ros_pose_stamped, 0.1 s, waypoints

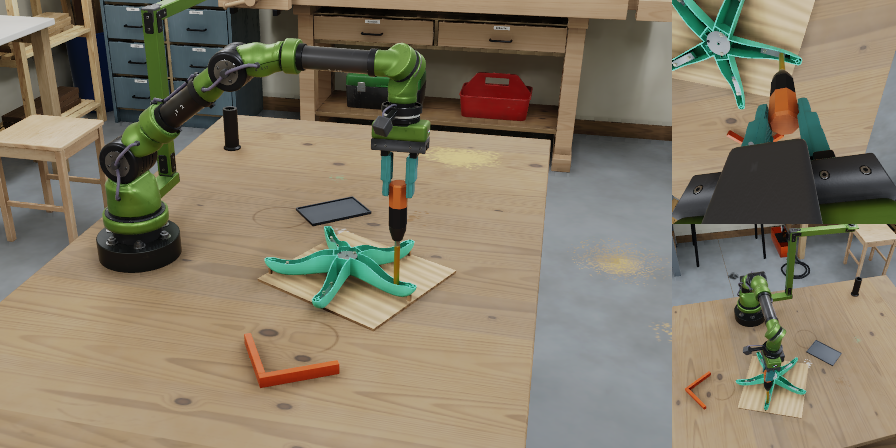R 550 -46 223, 1 -10 -99, 100 0 1, 31. Camera 788 -1380 809, -23 87 -44, 97 25 -1
pose: {position: {x: 0.5497, y: -0.0456, z: 0.2235}, orientation: {x: 0.707, y: 0.706, z: -0.035, w: 0.039}}
gripper: {position: 0.0312}

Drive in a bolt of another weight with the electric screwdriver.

pose: {position: {x: 0.5446, y: -0.0427, z: 0.2225}, orientation: {x: 0.707, y: 0.705, z: -0.028, w: 0.054}}
gripper: {position: 0.0212}
